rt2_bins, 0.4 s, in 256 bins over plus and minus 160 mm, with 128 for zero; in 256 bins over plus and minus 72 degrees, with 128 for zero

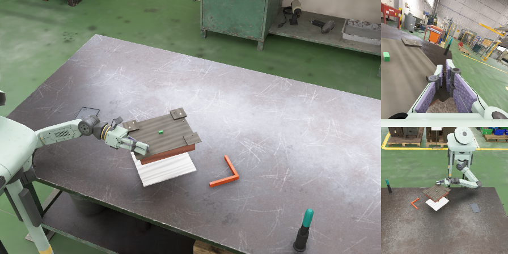R 546 -336 214, 0 -99 -14, -93 -5 37, 6. Base. Camera -465 -984 1448, 66 29 -69, 39 -92 -1

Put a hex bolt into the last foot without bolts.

0 128 128 128 128 128 128 233 128 128 128
